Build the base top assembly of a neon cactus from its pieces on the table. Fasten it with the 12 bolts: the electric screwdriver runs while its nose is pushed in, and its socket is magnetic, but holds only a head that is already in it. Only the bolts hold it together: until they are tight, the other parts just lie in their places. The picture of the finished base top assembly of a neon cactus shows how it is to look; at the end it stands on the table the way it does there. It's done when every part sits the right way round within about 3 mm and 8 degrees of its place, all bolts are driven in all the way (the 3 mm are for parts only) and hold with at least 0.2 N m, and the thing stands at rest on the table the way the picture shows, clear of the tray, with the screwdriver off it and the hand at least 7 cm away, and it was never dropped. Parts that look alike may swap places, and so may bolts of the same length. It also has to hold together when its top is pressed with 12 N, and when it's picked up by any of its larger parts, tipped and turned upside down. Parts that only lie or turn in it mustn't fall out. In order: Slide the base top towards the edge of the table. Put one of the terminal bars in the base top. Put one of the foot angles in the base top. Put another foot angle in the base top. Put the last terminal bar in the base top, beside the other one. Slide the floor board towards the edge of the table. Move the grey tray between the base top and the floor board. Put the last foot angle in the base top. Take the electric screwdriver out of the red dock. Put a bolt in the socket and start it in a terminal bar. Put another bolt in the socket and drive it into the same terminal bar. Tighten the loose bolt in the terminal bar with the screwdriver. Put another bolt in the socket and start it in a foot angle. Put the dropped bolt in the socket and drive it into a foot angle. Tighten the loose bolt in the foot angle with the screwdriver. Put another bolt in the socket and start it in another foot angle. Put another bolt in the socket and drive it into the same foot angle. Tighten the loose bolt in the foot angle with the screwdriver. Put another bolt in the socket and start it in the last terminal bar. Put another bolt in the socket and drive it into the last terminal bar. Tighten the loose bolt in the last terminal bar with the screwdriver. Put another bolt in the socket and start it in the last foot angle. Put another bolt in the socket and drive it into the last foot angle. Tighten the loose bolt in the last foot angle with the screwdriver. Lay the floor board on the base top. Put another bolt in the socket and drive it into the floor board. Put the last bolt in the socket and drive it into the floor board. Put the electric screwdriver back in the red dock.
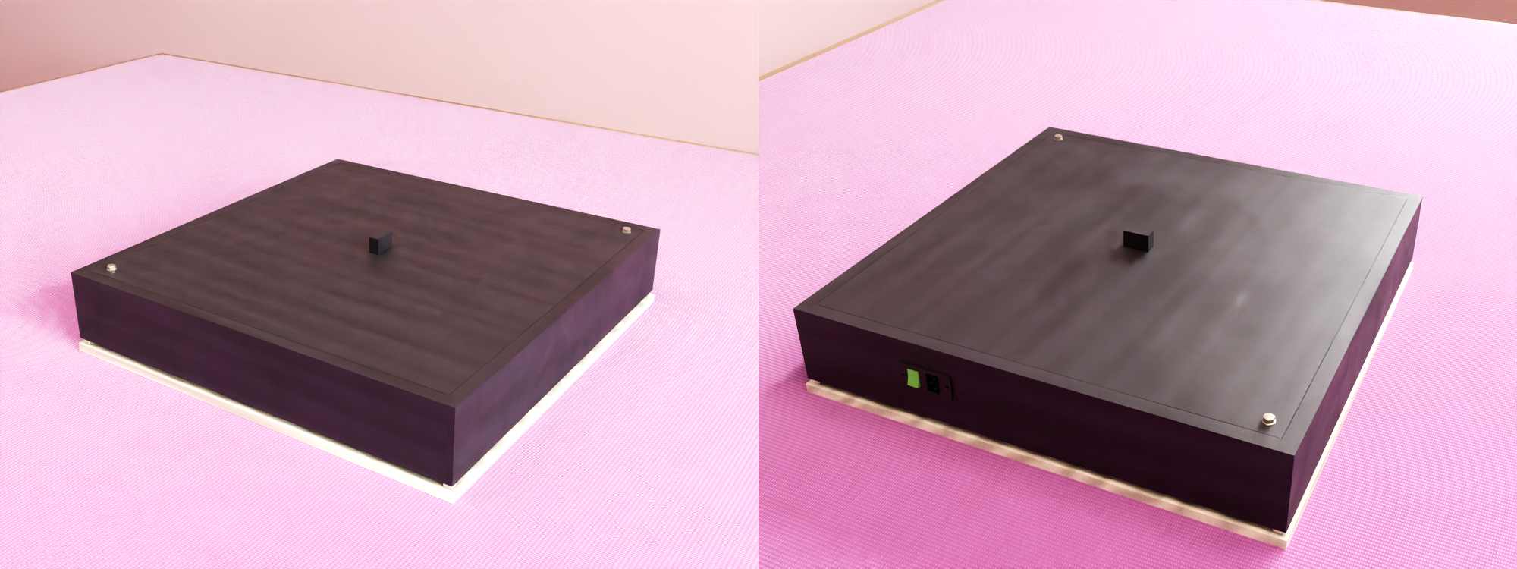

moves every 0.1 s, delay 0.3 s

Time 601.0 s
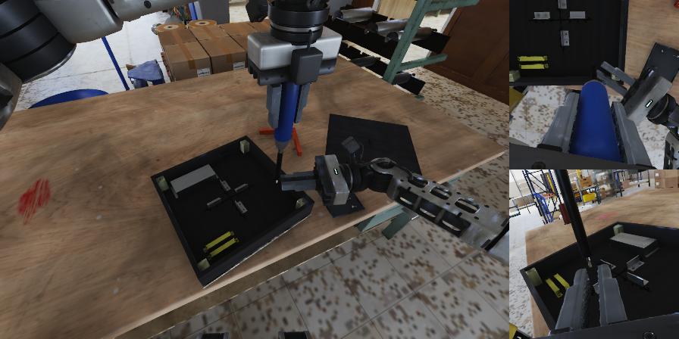C548 R517599329401515501503510599010e606573267 L509555325500600500594500533031e440513308 E499548

R513505507472509485500 L468501468
R513505507472511484500 L471504471
R513505507472513484500e506474511 L477509477
R513505507473515484500 L486517485
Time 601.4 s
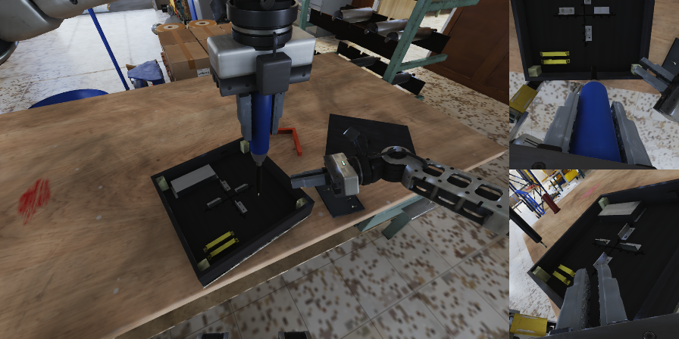C548 R522601331406533501516542589010e610564271 L497554314500600501594500533031e425514306 E499548

R514504507474516485500 L494524492
R514505507475517485500 L498528497
R513505507476518485500 L500529500
R513504508477520484500 L500529501
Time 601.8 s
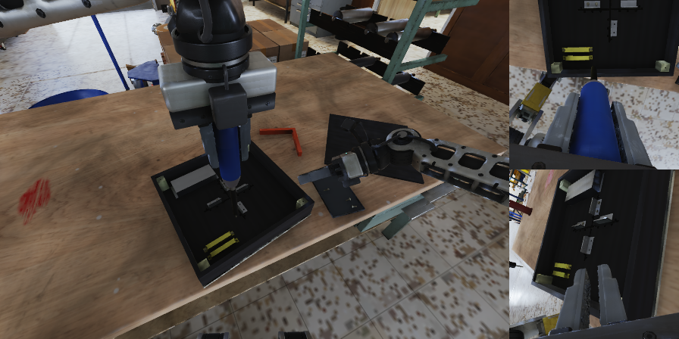C548 R529603334417556502547568557010e612554275 L489561306500600500594500533031e418518305 E499548

R514504508478521484500 L500527500
R514504507480523485500 L499520499
R514504507481524485500 L499512499
R514503507482525484500 L500504500
